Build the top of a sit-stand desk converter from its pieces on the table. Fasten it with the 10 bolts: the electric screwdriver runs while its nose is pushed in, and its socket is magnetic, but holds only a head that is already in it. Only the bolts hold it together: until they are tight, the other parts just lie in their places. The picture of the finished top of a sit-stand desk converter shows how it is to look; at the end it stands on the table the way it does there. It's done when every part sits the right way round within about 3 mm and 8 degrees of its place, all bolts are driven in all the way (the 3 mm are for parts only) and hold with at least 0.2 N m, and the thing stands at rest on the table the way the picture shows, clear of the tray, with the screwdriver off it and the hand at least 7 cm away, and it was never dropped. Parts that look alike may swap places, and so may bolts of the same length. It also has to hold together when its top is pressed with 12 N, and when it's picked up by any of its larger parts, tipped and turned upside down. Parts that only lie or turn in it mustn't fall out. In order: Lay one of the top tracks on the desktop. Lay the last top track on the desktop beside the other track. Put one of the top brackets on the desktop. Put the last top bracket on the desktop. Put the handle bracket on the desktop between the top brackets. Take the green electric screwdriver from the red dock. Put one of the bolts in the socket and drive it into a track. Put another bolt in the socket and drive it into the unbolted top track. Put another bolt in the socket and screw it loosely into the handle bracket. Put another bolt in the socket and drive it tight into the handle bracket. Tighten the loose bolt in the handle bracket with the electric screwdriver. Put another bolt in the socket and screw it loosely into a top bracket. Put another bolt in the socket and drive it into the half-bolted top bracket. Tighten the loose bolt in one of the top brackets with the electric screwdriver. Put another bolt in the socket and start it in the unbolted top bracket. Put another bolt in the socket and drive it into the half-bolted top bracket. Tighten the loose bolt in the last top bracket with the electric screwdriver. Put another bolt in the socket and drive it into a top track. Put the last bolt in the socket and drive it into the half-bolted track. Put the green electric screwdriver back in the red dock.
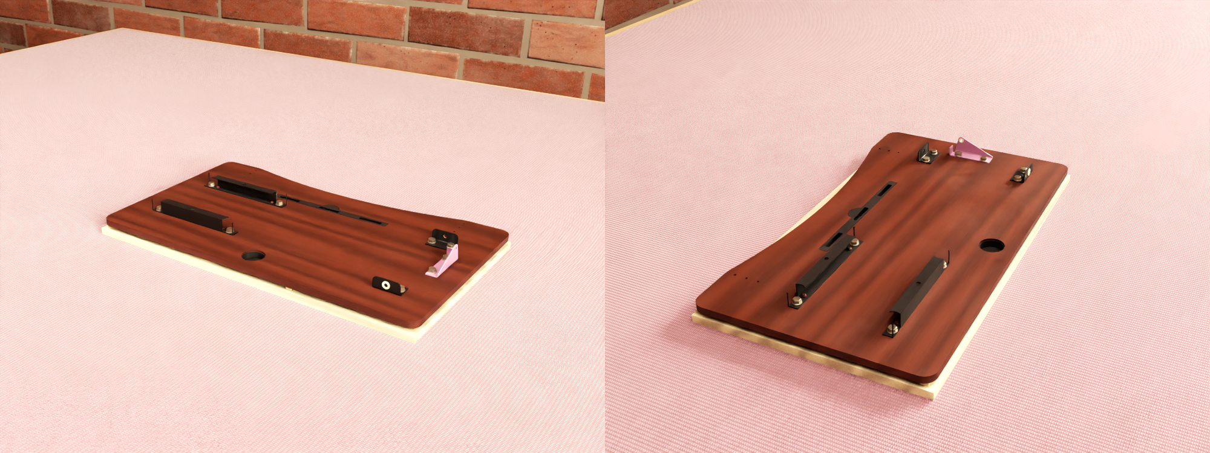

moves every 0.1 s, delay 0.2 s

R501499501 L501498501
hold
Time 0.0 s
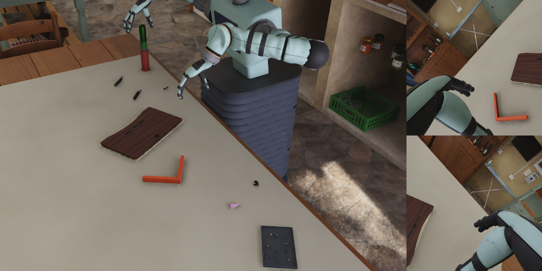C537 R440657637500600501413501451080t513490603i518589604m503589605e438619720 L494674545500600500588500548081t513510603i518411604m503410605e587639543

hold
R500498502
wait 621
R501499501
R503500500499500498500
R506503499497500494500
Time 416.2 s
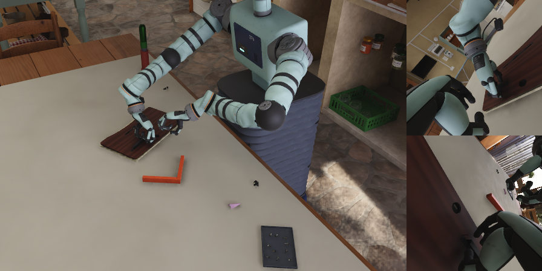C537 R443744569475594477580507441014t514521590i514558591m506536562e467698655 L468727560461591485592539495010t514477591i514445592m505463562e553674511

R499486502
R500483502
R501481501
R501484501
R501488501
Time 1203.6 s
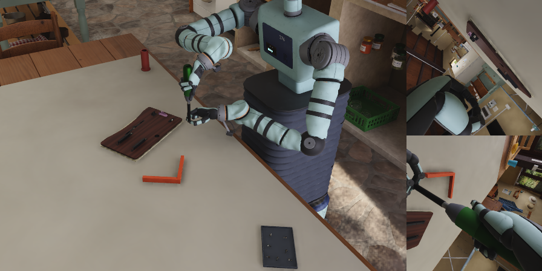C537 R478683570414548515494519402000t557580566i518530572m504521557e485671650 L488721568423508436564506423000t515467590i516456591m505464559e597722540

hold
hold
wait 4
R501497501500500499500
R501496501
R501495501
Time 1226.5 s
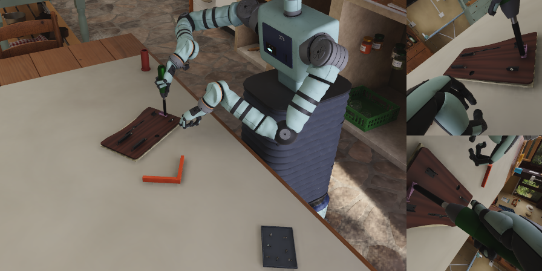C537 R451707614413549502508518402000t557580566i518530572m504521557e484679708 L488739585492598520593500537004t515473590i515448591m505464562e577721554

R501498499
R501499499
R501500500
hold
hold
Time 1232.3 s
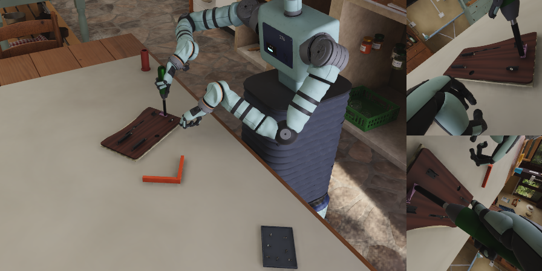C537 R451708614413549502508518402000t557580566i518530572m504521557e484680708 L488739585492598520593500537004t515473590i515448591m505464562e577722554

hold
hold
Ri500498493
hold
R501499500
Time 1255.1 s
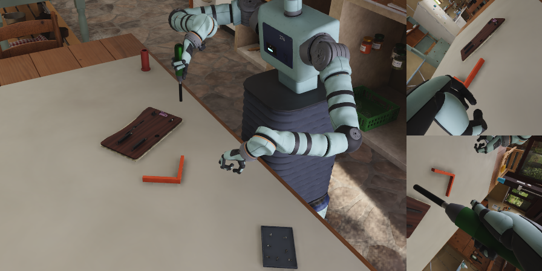C537 R470672584413548493517518403000t557580566i517530572m504521557e477663674 L525730510494600503592506462004t515473590i515448591m505464562e617699516

B500501500
B500507500
B500518500
B500531500
B501543500
L504501496 B501552500
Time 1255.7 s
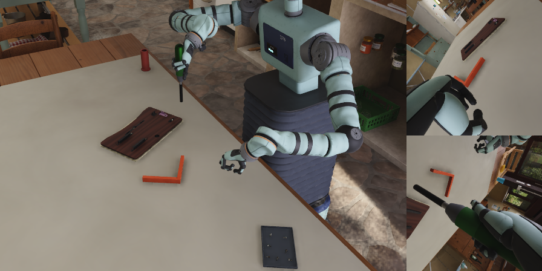C537 R471672583413548493517517403000t557580566i517530572m504521557e478663671 L526730508495600502592506462004t515473590i515448591m505464562e619699512

B501558500
B501560500
B501560500
B501557500
B501550500
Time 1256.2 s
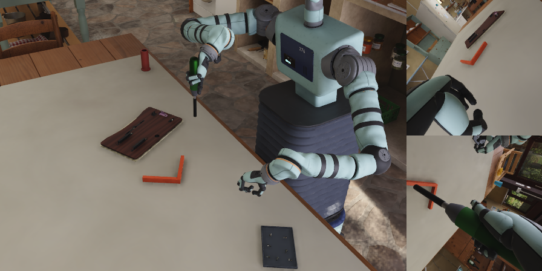C537 R486672555412548493517518403000t557580566i517530572m504521557e492663646 L540730481494600503592507462004t515473590i515448591m505464562e633699487

B501541500
R499498505 B501529500
B501517500
hold
hold
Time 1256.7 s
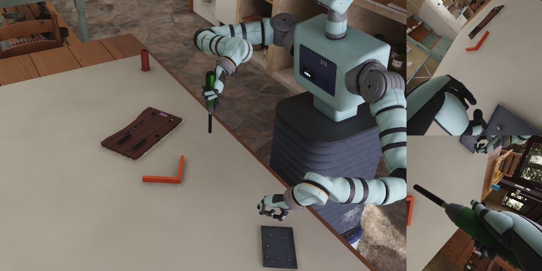C537 R498672533412548494517518403000t557580566i517530572m504521557e504663624 L552731458494600504592507462004t515473590i515448591m505464562e644699465

hold
hold
hold
hold
hold
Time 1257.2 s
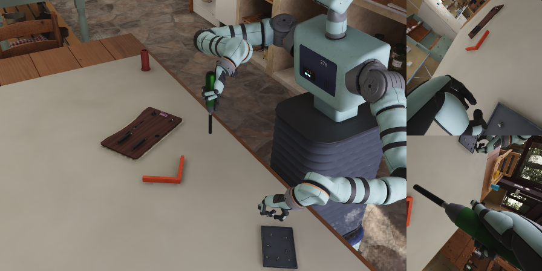C537 R497672533413548493517517403000t557580566i517530572m504521557e504663622 L552730458494600503592506462004t515473590i515448591m505464562e645699464

hold
hold
hold
hold
L501499501
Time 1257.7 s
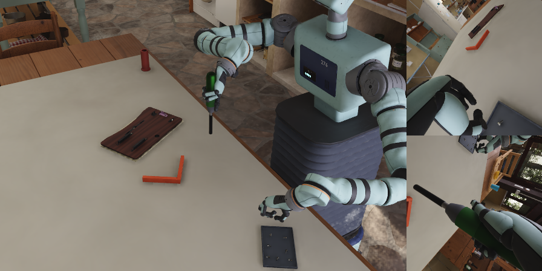C537 R498672533413548493517517403000t557580566i517530572m504521557e504663622 L552730458494600503592506462004t515473590i515448591m505464562e645699464

L501502500
L501506499
L501511498
L501514498
L501512498
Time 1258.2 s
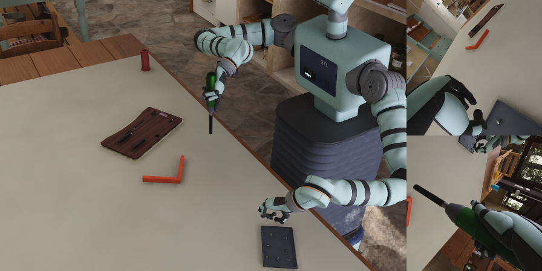C537 R498672533413548493517518403000t557580566i517530572m504521557e504663622 L553732457494600503592507462004t515473590i515448591m505464562e645700464

L501509499499500500500
L501505500
hold
hold
hold
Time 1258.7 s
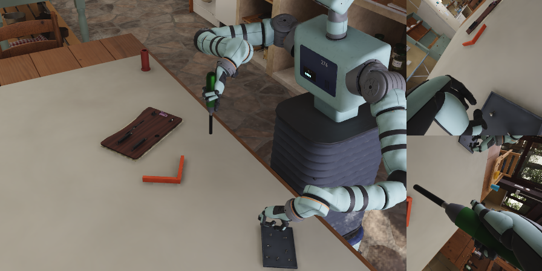C537 R498672532413548493517518403000t557580566i517530572m504521557e504663622 L553739456494600503592506462004t515473590i515448591m505464562e644703466

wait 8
L501499501
L501501502
L501504503500499500500
L502508503
L502510504500499500500
L502511504
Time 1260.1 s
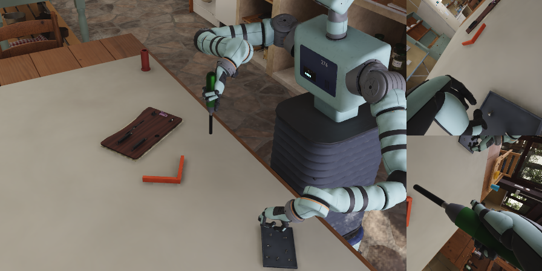C537 R498672532413548493517518403000t557580566i517530572m504521557e504663622 L553740456494600503593506463004t515473590i515448591m505464562e645703467

L502511503500499500500
L501508502
L501504501
L501501501
hold
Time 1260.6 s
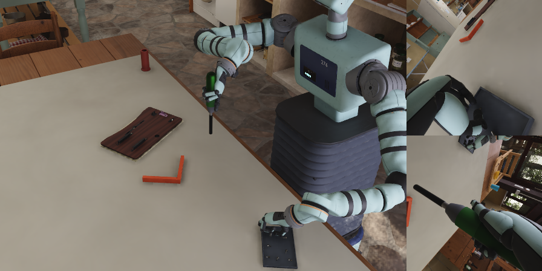C537 R498672532413548493517518403000t557580566i517530572m504521557e504663622 L553747457494600503593506464004t515473590i515448591m505464562e645706469

L500499501
hold
hold
hold
hold
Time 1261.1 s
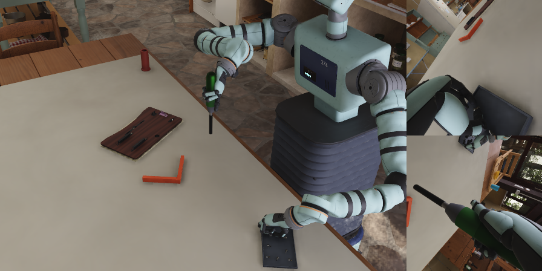C537 R498672532413548493517518403000t557580566i517530572m504521557e504663622 L553748457494600503593506464004t515473590i515448591m505464562e645707469

L501499501499500501500
L501500501
hold
hold
L501499502
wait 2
L500499501
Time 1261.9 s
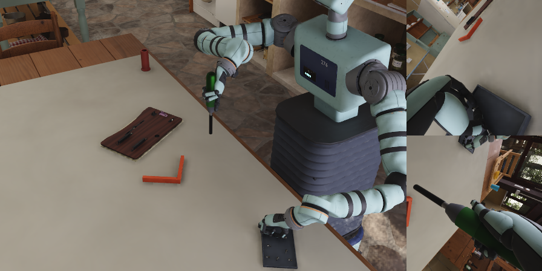C537 R498672533413548493517518403000t557580566i517530572m504521557e504663622 L554748457494600502593507464004t515473590i515448591m505464562e646707470

hold
hold
Lt500501501
hold
L500500501500500499500
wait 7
Lt500496500i501505500
hold
L501499501t500496500i500505500
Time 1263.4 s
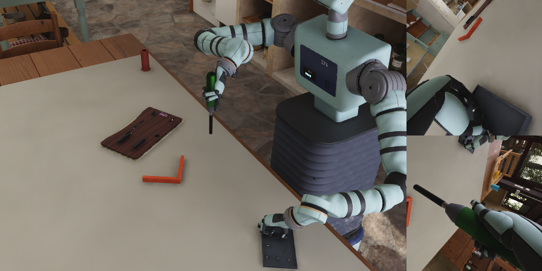C537 R498672533413548493517518403000t557580566i517530572m504521557e504663622 L553748457495600502593506464004t515473590i515449591m505464562e645707470

Li500504500
L501500501t500498500i500504500
Lt500497500i501504500
L501499501
Lt500501500i500500501
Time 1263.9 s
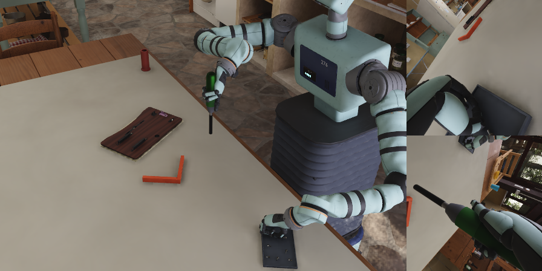C537 R498672533413548493517518403000t557580566i517530572m504521557e504663622 L553749457495600502593506464000t515468590i516456591m505464562e645707470

Lt501500499i500501499m500500499
Lm500500498
Lt500498500e502483487
L501498501i500501500m500500498
L501495500t500499500m500500498
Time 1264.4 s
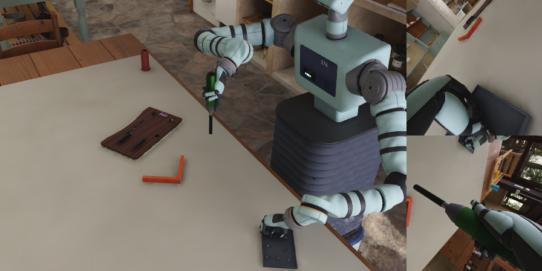C537 R498672533413548493517518403000t557580566i517530572m504521557e504663622 L553749458495600503593506464000t515468589i516457591m505464561e645707470

L501494501
L501495501
hold
hold
hold
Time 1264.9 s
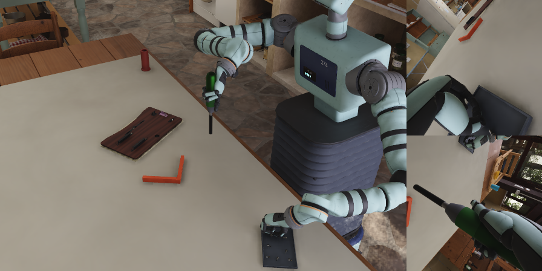C537 R498672532413548493517518403000t557580566i517530572m504521557e504663622 L554747457495600502593506464000t515468590i516457591m506464559e647702466

hold
hold
hold
hold
hold
hold
hold
Lm500500501
hold
hold
hold
hold
hold
hold
hold
Lt500499500
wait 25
L500497501
L500495502500500501500
R501498501 L500492503499500501500
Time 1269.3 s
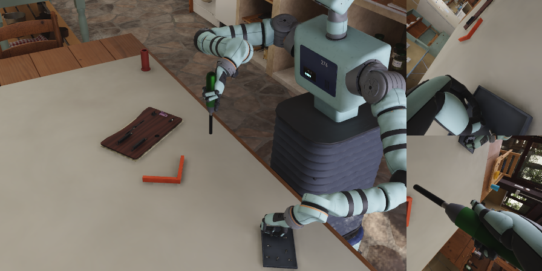C537 R498672532413548493517518403000t557580566i517530572m504521557e504663622 L554747457495600502593506464000t515468590i516457592m506464560e646702466

R502498500 L499489504498501502500
R502497500 L498486507497501503500
R502497500 L498484509496501504500
R502498500 L497484510495502505500
R503498500 L496485511494503506500
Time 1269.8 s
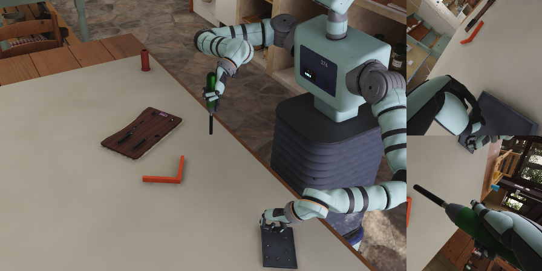C537 R498672532413548494517518403000t557580566i517530572m504521557e504663622 L553743459492600500593508463000t515468590i516457592m506464560e648701465

R503497499 L496487512494502506500
R503497499 L496488513494502506500
R503498498 L496488513494503506500
R503498498 L496489513494503506500
R504498498 L496490513494502506500
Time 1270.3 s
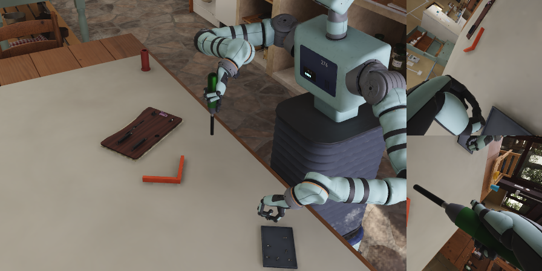C537 R499672531413548494517518403000t557580566i517530572m504521557e505663620 L550736464481598489590513459000t515468590i516457592m506464560e650701466

R505497497 L496492513494502506500i500502499
R504497496 L495493513494502506500
R504498496 L495494513494502506500
R505499496 L495495513494503505500
R505499496500500500500 L495495514494503505500
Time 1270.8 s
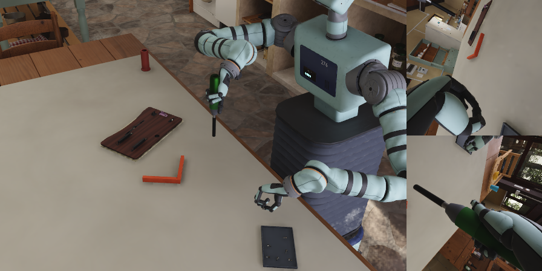C537 R501672528412548494517518403000t557580566i517530572m504521557e505663617 L547732470470593479586518453000t515468590i516457592m506464559e651704468

R505498496 L495496514494502505500
R505497496 L495496514494501505500
R505498495 L495497514494502505500
R505498495 L495498514494502505500
R506498495 L495498513494502506500
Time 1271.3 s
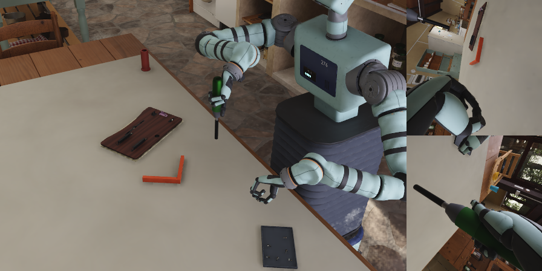C537 R503672525412548494517518403000t557580566i517530572m504521557e506663613 L544730477460587470583520447000t515468590i516457592m506464560e650709472

R506498495 L495497514494502506500
R505498495 L495497514493501505500
R505498495 L495497514493501505500e495513514
R505498495 L495497514493502505500
R505498495 L494498514494502505500
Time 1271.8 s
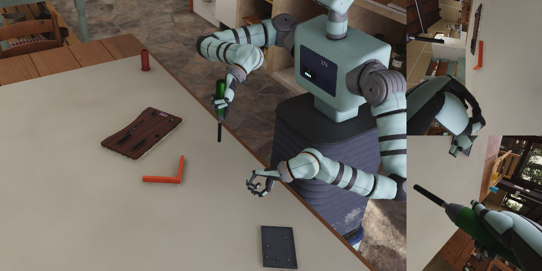C537 R505672521412548494517518403000t557580566i517530572m504521557e507663609 L540730483451578462579521442000t515468590i516457591m506464559e649715478

R505498495 L494498514494502505500
R505498495 L495498515493502505500
R505499496 L494497515493501505500
R505499496 L494497515493501505500
R504498496 L495498514493501505500
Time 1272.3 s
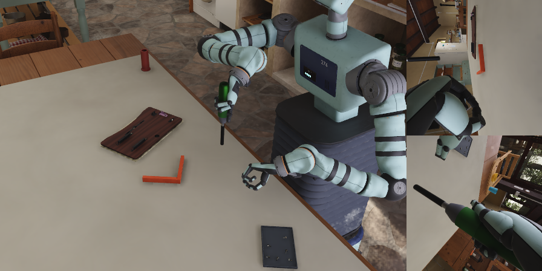C537 R507673518412548494517518403000t557580566i517530572m504521557e508662605 L536729490442568454575521437000t515468590i516457591m506464559e647721485

R504498497 L495498514493501505500
R504498497 L494498515493502505500
R504498497 L494498514493502505500
R503499497 L494498514493501505500
R503499498 L494498514493501505500
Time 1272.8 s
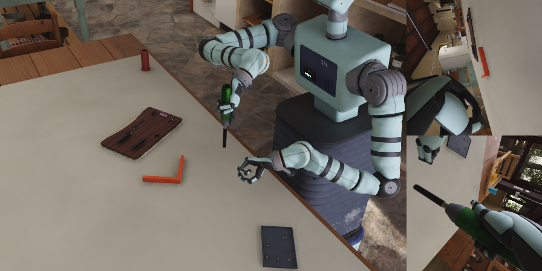C537 R509673515412548494517518403000t557580566i517530572m504521557e509662602 L532728498435555448571519432000t515468590i516457591m506464559e645726492

R503498499 L495498514493501504500
R503498499 L495497514493501504500
R503498498 L495497514493501505500
L494497514493501505500
R502498499 L494497514493501505500
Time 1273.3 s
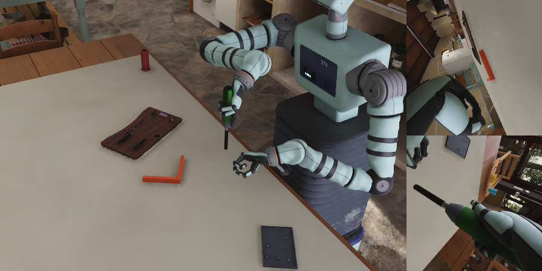C537 R510673513412548494517518403000t557580566i517530572m504521557e510663600 L529728505430542442568516429000t515468590i516457591m506464559e643729499

R502498499 L494497514493501505500
R502498500 L494497514493501505500
R502498500 L494496515492500505500
L494495514492500505500
R502498501 L493495513492501504500
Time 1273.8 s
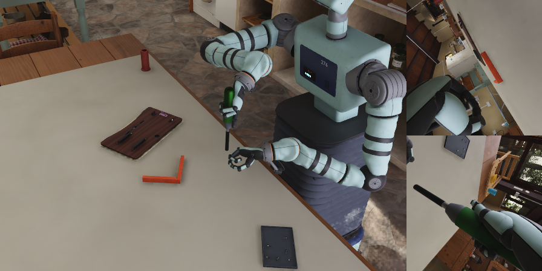C537 R511673512412548494517518403000t557580566i517530572m504521557e511662599 L525726512426527439566512426000t515468590i516457591m506464559e641732507

L491494511493501504500t499499500
R501498500 L491493508494500504500
R501498500 L491493506495500504500
L492493504496501503500
L494494501497500502500
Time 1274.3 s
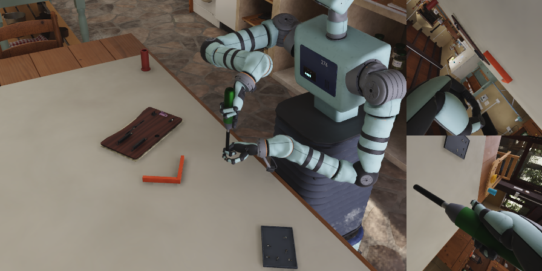C537 R511674512412548494517518403000t557580566i517530572m504521557e511663598 L520724517424512436565507424000t514467590i516457591m506464559e637734513

L495495499498500501500
L497496499
hold
hold
hold
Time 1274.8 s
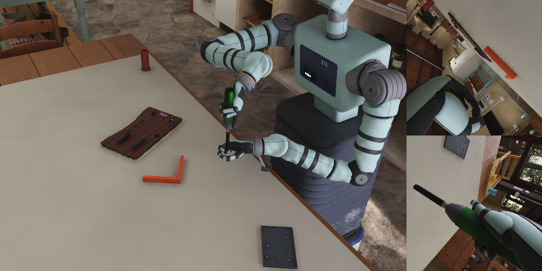C537 R511674511412548494517518403000t557580566i517530572m504521557e511663598 L516721518423507436564505424000t514467590i516457592m506464559e634733513

hold
hold
Lt500499500
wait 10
Lt501500500
hold
hold
Lt500499500
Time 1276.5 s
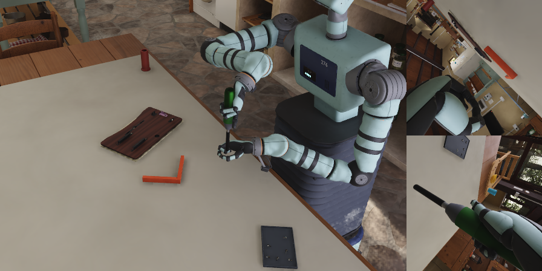C537 R511674511412548494517518403000t557580566i517530572m504521557e511663598 L516721518423507436564505424000t515467590i516457592m506464560e634733513

hold
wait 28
R501498501500501500500
R500498502
R499499504500501500500
R498500506500502499500
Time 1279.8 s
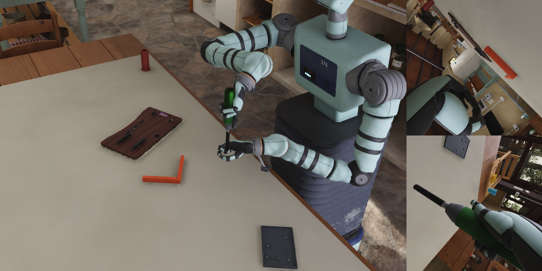C537 R511674512412548494516518403000t557580566i517530572m504521557e511663598 L516721518423507436564505424000t515467590i516457592m506464560e634733513

R497501508501503499500 L500498501
R496502508501503500500
R495503508500503500500
R496504508500504499500
R497504507
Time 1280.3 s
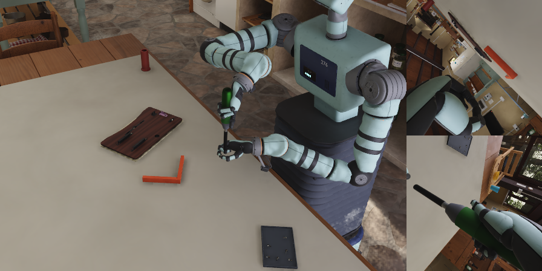C537 R509675514412548498512519403000t557580566i517530572m504521557e510663600 L516721518423507436564505424000t515467590i516457592m506464559e633733513

R498503506500502500500
R499502504
R500501502
hold
hold
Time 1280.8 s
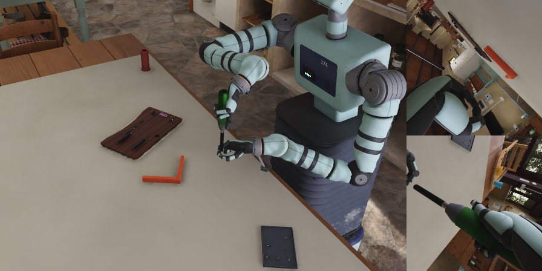C537 R507678518412548502508518402000t557580566i517530572m504521557e510665602 L516721518423507436564505424000t515467590i516457592m506464560e633733513

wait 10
Lt499499499
hold
hold
hold
Lt500499500
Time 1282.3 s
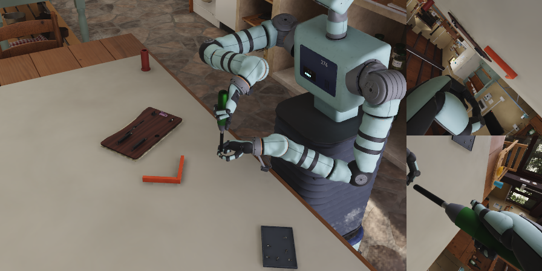C537 R507679518412548502508519402000t557580566i517530572m504521557e510666602 L516721518423507436564505424000t514467590i516457592m506464560e633733513

hold
hold
hold
hold
hold
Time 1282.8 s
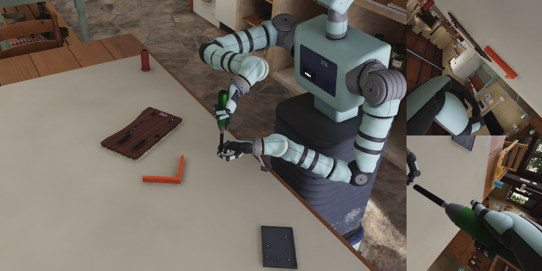C537 R507679518412548502508519402000t557580566i517530572m504521557e510666602 L516721518423507436564505424000t514467590i516457592m506464560e633733513

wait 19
Lt501499500
hold
hold
hold
hold
hold
hold
